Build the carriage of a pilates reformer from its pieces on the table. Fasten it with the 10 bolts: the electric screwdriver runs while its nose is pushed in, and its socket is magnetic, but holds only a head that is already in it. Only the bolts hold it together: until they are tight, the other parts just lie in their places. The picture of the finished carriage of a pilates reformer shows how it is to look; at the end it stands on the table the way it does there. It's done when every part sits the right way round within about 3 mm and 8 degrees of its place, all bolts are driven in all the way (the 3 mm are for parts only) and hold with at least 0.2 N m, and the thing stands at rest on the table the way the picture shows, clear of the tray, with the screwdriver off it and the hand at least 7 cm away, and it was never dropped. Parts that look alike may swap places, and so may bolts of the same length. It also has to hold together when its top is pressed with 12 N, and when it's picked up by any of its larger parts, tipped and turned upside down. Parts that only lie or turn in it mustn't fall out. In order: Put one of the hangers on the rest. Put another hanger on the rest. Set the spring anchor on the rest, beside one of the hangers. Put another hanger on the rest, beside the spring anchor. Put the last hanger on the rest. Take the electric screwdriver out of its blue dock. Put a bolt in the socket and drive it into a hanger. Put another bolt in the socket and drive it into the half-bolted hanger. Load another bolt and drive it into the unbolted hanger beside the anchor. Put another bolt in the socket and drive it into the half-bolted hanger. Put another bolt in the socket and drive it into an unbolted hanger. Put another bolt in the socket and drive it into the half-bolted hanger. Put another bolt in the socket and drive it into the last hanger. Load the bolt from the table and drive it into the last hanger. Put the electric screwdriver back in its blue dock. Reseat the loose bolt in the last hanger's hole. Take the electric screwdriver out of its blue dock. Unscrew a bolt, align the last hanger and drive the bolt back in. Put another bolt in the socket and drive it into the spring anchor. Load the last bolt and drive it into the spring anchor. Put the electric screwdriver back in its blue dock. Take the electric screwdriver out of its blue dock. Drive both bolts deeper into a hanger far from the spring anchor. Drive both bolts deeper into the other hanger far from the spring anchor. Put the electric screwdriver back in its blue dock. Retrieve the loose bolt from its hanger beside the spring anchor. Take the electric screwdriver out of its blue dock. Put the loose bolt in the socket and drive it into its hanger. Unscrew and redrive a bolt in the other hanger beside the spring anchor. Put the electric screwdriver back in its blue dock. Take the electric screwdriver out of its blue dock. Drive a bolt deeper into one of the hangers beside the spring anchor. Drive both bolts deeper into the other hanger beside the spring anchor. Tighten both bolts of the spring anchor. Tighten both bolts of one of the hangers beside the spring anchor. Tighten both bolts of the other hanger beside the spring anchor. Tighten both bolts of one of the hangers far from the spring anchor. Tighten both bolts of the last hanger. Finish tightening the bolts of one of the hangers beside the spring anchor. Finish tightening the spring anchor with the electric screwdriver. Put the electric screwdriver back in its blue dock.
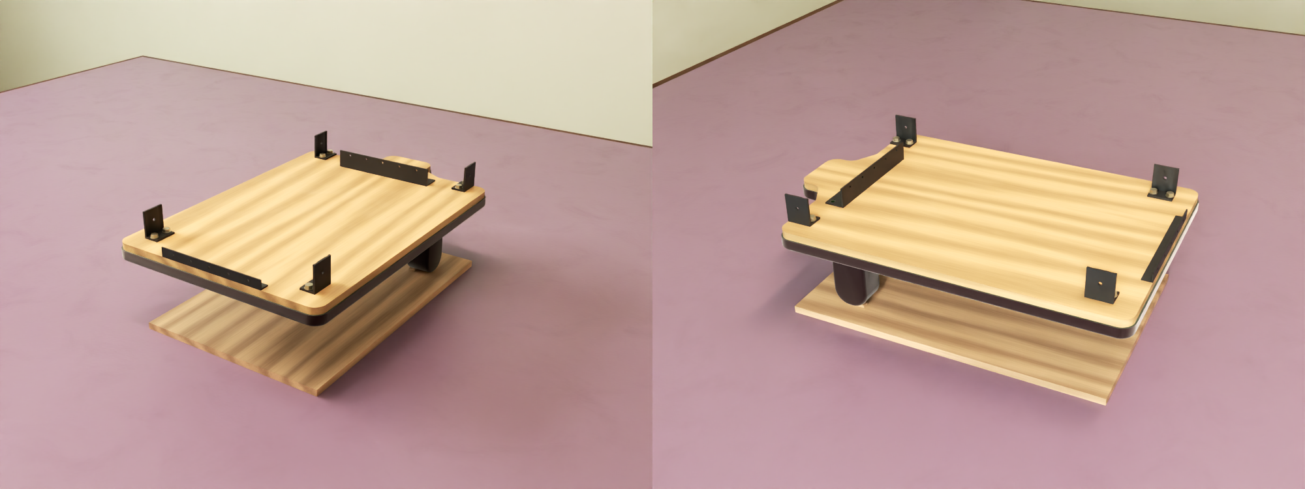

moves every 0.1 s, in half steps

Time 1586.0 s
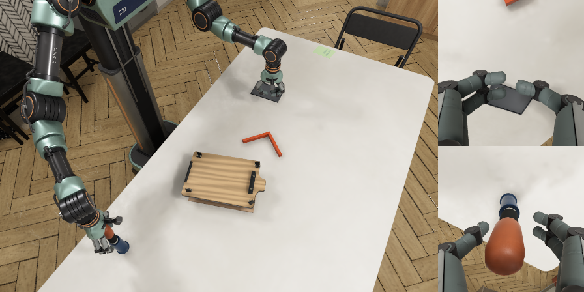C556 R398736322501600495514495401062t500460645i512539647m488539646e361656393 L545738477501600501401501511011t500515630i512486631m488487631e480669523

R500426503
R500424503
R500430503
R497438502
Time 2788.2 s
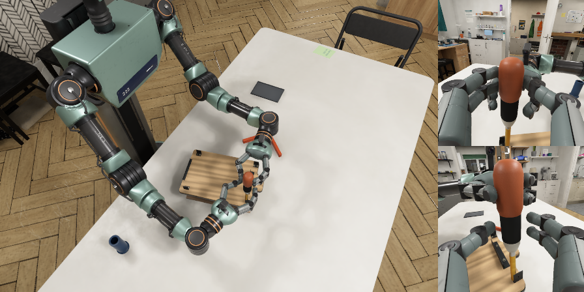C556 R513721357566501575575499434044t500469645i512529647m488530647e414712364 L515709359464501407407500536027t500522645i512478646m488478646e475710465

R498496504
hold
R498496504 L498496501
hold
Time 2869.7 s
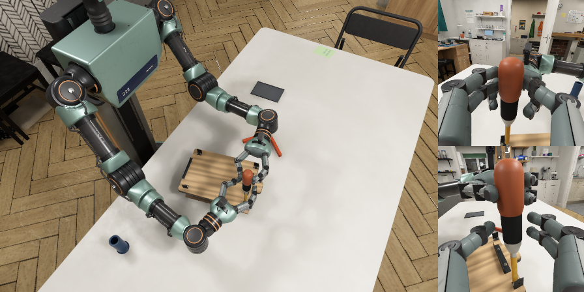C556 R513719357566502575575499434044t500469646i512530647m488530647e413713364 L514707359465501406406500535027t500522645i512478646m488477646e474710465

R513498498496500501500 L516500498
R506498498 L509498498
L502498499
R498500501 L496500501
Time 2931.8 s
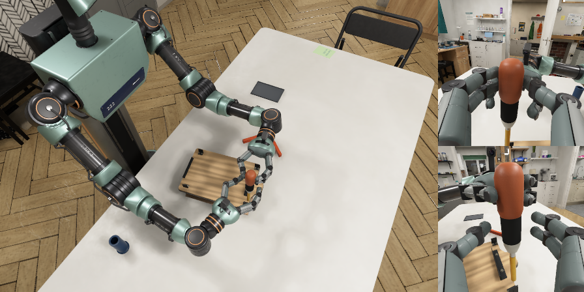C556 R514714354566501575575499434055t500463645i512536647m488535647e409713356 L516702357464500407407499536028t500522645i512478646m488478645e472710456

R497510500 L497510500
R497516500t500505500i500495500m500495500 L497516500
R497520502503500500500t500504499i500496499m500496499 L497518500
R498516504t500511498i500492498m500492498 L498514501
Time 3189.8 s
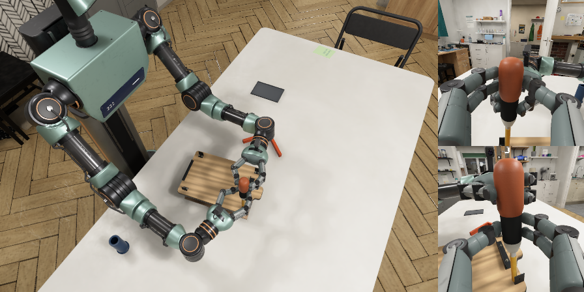C556 R509721352567502575575498433023t500481644i512520646m488520646e406715354 L511709354465497406406501535028t500522645i512477645m488477646e467713456

hold
hold
hold
hold
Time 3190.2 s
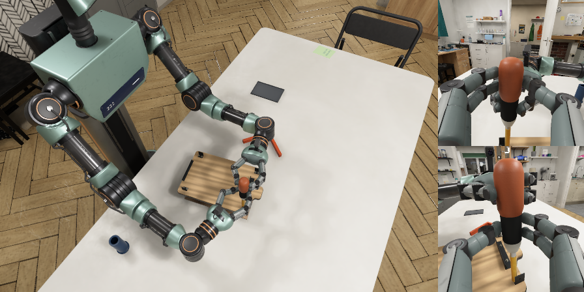C556 R509721352567502575575498433023t500481644i512520646m488520646e406715354 L511709354465497406406501535028t500522645i512477645m488477646e467713456

hold
hold
hold
hold
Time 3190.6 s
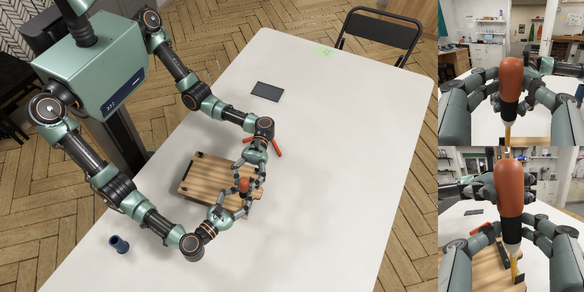C556 R509721352567502575575498433023t500481644i512520646m488520646e406715354 L511709354465497406406501535028t500522645i512477645m488477646e467713456

hold
Rm500473489
hold
hold
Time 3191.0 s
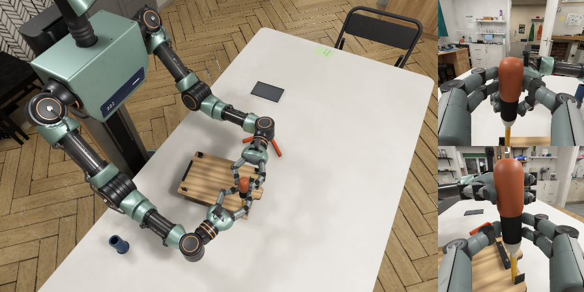C556 R509721352567502575575498433023t500481644i512520646m488520646e406715354 L511709354465497407406501535028t500522645i512477645m488477646e467713456

hold
hold
hold
hold
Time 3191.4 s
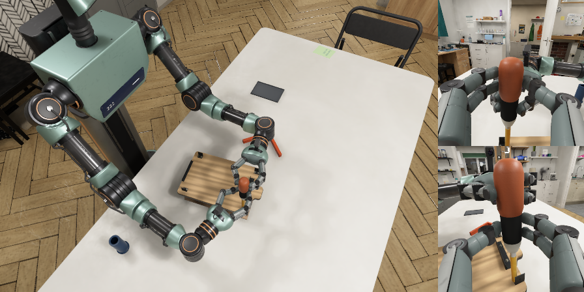C556 R509721352567502575575498433023t500481644i512520646m488520646e406715354 L511709354465497407406501535028t500522645i512477645m488478646e467713456

hold
hold
hold
hold
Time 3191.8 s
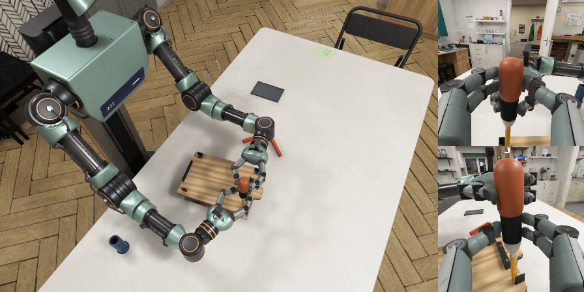C556 R509721352567502575575498433023t500481644i512520646m488520646e406715354 L511709354465497407406501535028t500522645i512477645m488478646e467713456

hold
hold
hold
hold
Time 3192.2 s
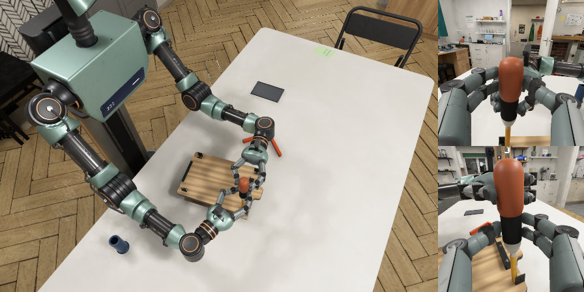C556 R509721352567502575575498433023t500481644i512520646m488520646e406715354 L511709354465497407406501535028t500522645i512477645m488478646e467713456

hold
hold
hold
hold
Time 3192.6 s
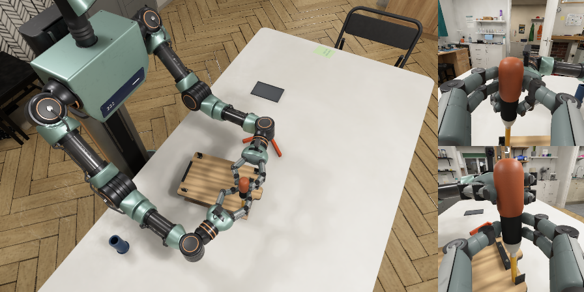C556 R509721352567502575575498433023t500481644i512520646m488520646e406715354 L511709354465497407406501535028t500522645i512477645m488478646e467713456

hold
hold
hold
hold
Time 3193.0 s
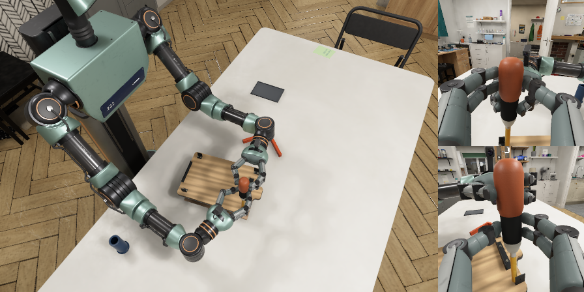C556 R509721352567502575575498433023t500481644i512520646m488520646e406715354 L511709354465497407406501535028t500522645i512477645m488478646e467713456

hold
R497498502 Lt500469484
R498502501 L500504503
R498506501 L500510503
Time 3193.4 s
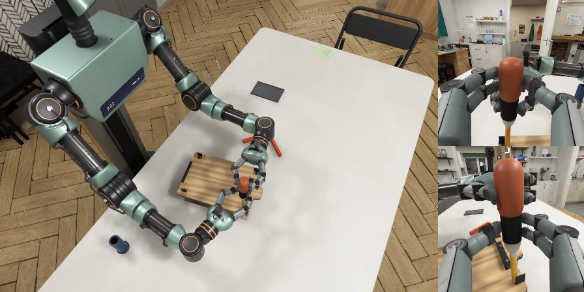C556 R509721352567502575575498433023t500481644i512520646m488520646e406715354 L511709354465497407406502535028t500522645i512477645m488478646e467713456

R498510501 L500512503
R498510501 L500512503
L500510503
hold
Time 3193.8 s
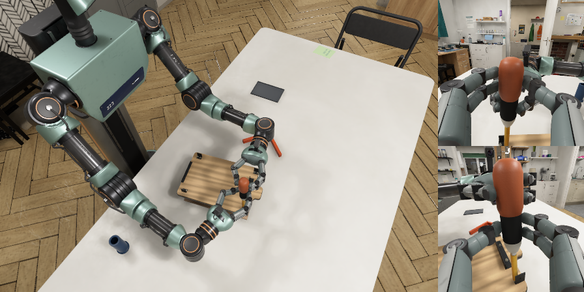C556 R509723352567502574575497433023t500481644i512520646m488521646e406715354 L511711355465497407406502535028t500522645i512478645m488477646e467713456

hold
hold
L498504501
L498502501
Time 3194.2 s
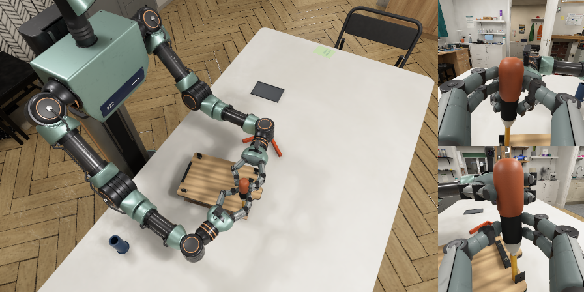C556 R509723352567502575575497433023t500481644i512521646m488521646e406715354 L511711354465497406406502535028t500522645i512478645m488478645e467713456

R498494501 L498498501i500524491
R500490500m500472488 L497492502t500468484
R498490501t500528485i500471487 L497492502m500523492
R498490501t500529485 L497492502
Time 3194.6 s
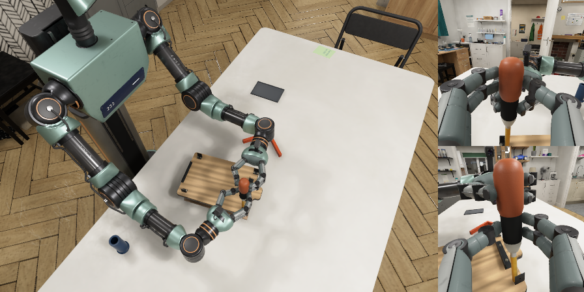C556 R509722351567502575575498433023t500481644i512520646m488521646e406715354 L511710354465497406406501535028t500522645i512478645m488478645e467714456

L497492502500502500500
hold
Ri500472488m500473488
hold
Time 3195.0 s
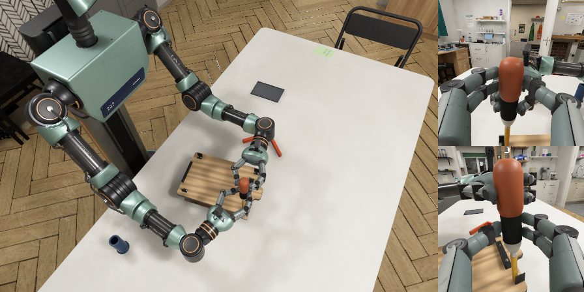C556 R509722351567502575575498433023t500481644i512520646m488521646e406715354 L511710354465497407406501535028t500522645i512478645m488478645e467713456

hold
hold
hold
hold
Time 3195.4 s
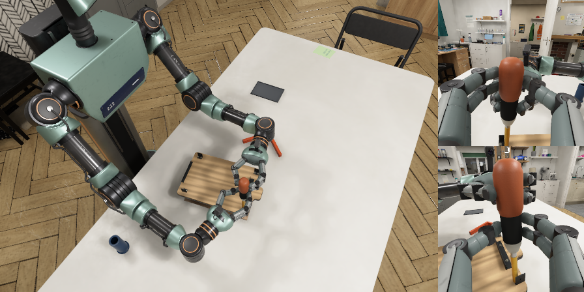C556 R509722351567502575575497433023t500481644i512520646m488521646e406715354 L511710354465497407406501535028t500522645i512478645m488478645e467713456

R498498504 Lm500524491
R498500504 L498502504
R498504504 L498506504
R498508504 L497510502
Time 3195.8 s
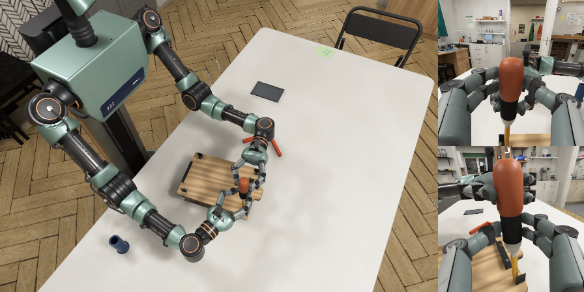C556 R509722351567502574575497433023t500481644i512520646m488521646e406715354 L511710354465497407407502535028t500522645i512478645m488478645e467713456

R500508503 L498510501
R498504501 L498506501
R497498502 L498502501
R497494502 L500498503t500467483i500523492m500523492
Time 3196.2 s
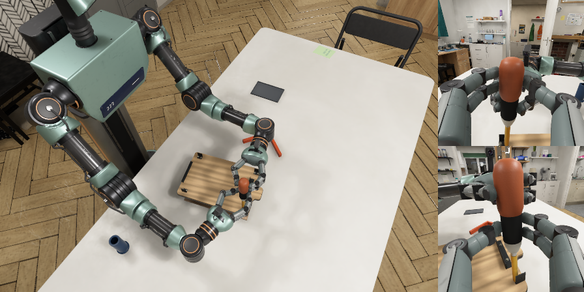C556 R509722351567502575575497433023t500481644i512520647m488521646e406715354 L511710354465497406406502535028t500523645i512478645m488478645e467713456

R497492502m500472488 L500494503
R498492501 L500494503
R497494502 L500496503t500468483
Ri500472487
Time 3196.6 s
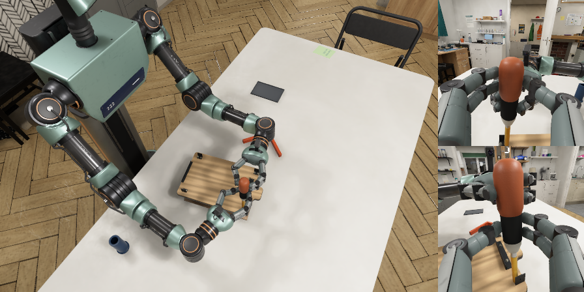C556 R509722351567502574574498433023t500481644i512520647m488521646e406715354 L511710354464497407407501536028t500522645i512478645m488478645e467713456

hold
hold
hold
hold
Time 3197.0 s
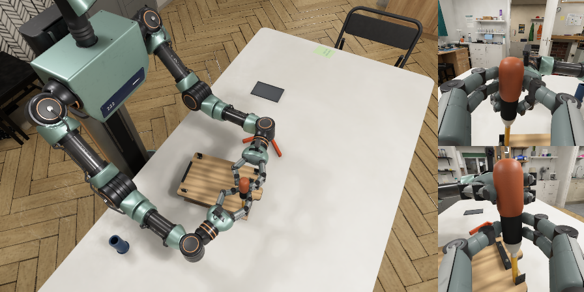C556 R510722351567502574574498433023t500481644i512520647m488521646e406715354 L511710354464497407407501536028t500522645i512478645m488478645e467713456

hold
hold
hold
hold
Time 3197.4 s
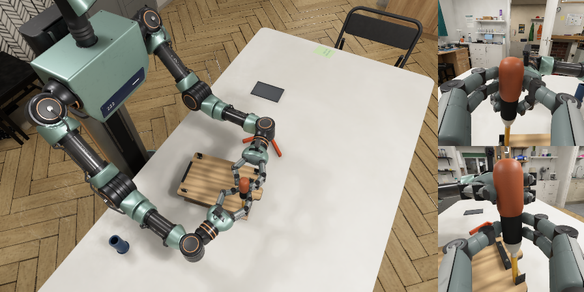C556 R510722351567502574574498433023t500481644i512520647m488521646e406715354 L511710354464497407407501535028t500522645i512478645m488478645e467713456

hold
R497498502 L498500501
R497502502 L498504501
R495506504t500528485 L498508501
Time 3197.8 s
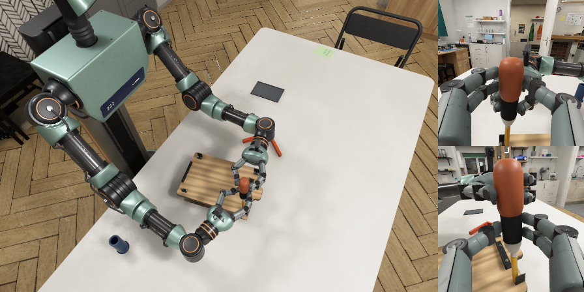C556 R509722351567502574574497433023t500481644i512520647m488521646e406715354 L511710354464497407407502535028t500522645i512478645m488478645e467713456

R497508502 L500510503
L500508503
R497502502t500528486i500471487m500472487
hold
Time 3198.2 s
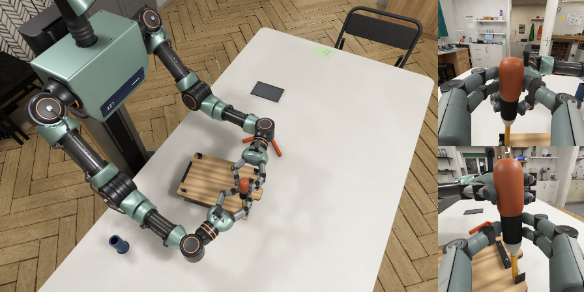C556 R509723352567502574575497433023t500481644i512520647m488521646e406715354 L511711354465497407406502535028t500522645i512478645m488478645e467713456

hold
hold
hold
R496500501 L498502501
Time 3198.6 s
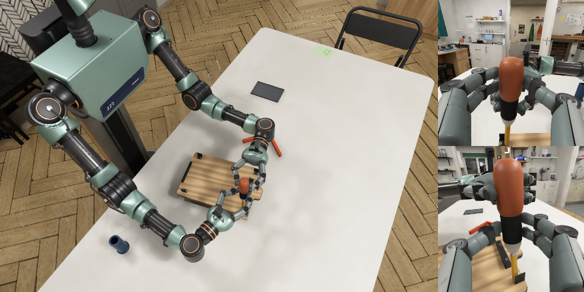C556 R509723352567502574574497433023t500481644i512520647m488521646e406715354 L511711354464497407407502536028t500522645i512478645m488478645e468713456

R496496501 L498498501
R497492502 L498494501
R497492502 L497494502
R495492504 L497494502
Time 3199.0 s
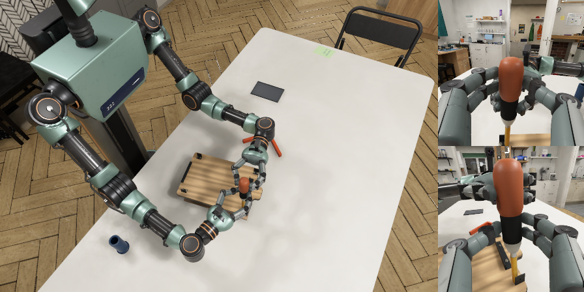C556 R509722351567502574575498433023t500481644i512520647m488520646e406715354 L511710354465497407407501535028t500522645i512478645m488477646e467713456

Lm500524491
hold
hold
hold
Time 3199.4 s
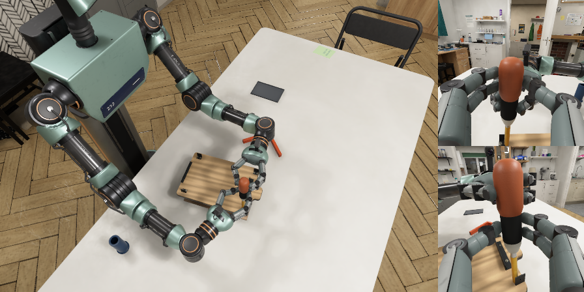C556 R509722351567502574574498433023t500481644i512520647m488520646e406715354 L511710354464497407407501536028t500522645i512478645m488478646e467714456

R497496502
hold
hold
Ri500472487
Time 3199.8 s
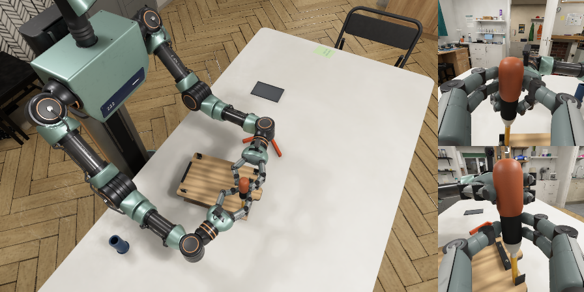C556 R509722351567502574575498433023t500481644i512520647m488520646e406715354 L511710354464497407407501535028t500522645i512478645m488477646e467713456

R497498502 L500500503
R498500504 L500502503
R496504505 L498506504
R498508504 L498510504
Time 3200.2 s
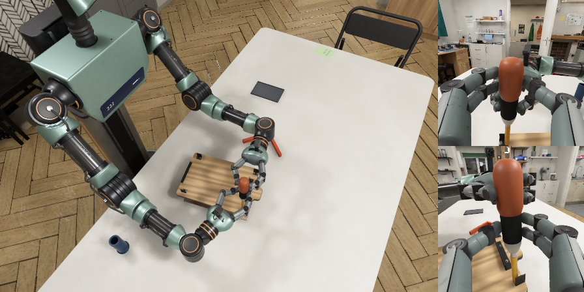C556 R509722351567502574574497433023t500481644i512520647m488520646e406715354 L511710355464497407407502536028t500522645i512478645m488477646e467713456

hold
R497504502
L498504501
hold
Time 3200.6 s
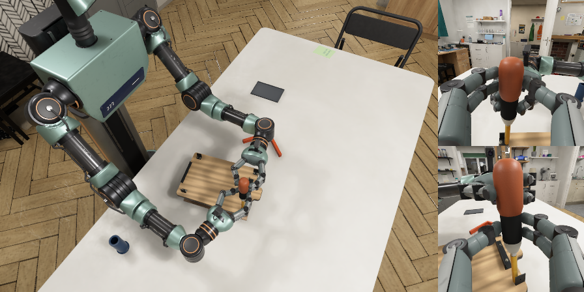C556 R509723351567502575575497434023t500481644i512520647m488520646e406715354 L511711355465497407406502535028t500522645i512478645m488478645e467714456

hold
hold
hold
R498498504 L498500501
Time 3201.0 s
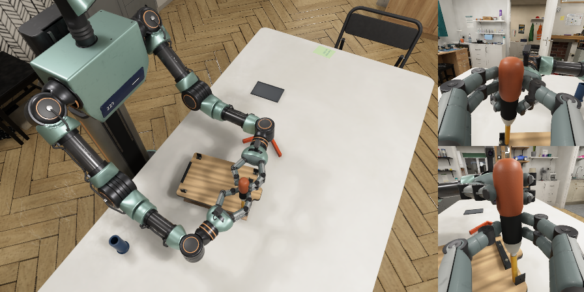C556 R509723352567502574575497433023t500481644i512520647m488520646e406715354 L511711355464497407407502536028t500522645i512478645m488478646e467713456

R498494504 L498496501
R498492504 L498494501
R498494504 L498494501
hold
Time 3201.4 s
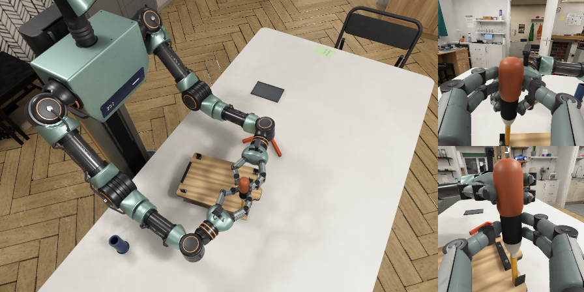C556 R509722352567502574574498433023t500481644i512520646m488520646e406715354 L511710355464497407407501536028t500522645i512478645m488478646e467713456

R498496504 L497496500
hold
hold
hold
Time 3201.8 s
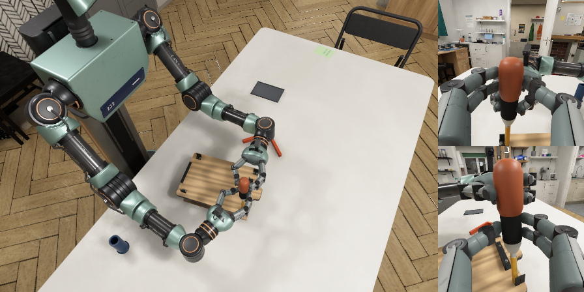C556 R509722351567502574574498433023t500481644i512520646m488520646e406715354 L511710354464497407407501536028t500522645i512478645m488478645e467713456

hold
hold
R498496504500496500500t500518493i500482493m500483494 L497498502500498500500
R498496504500490500500t500503499i500497499m500497499 L497496502500492500500
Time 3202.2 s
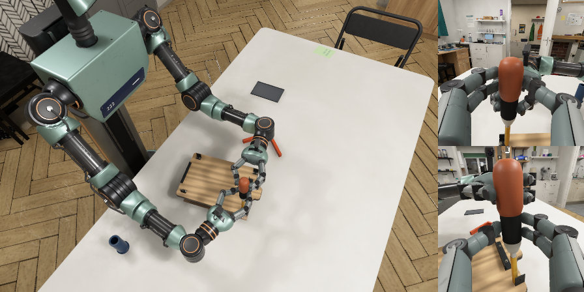C556 R509721351566502575575498434023t500480644i512520646m488520646e406715354 L511710354466497406406501534027t500522644i512477646m488477646e467714456

R500496503500488500500t500499500i500501500m500501500 L496496501500488500500
R498496504500492500500t500498500i500502500m500502500
R498494504t500497500i500503500m500503500 Lt500469484
Rt500494500i500507500m500506500 L497494502i500525490
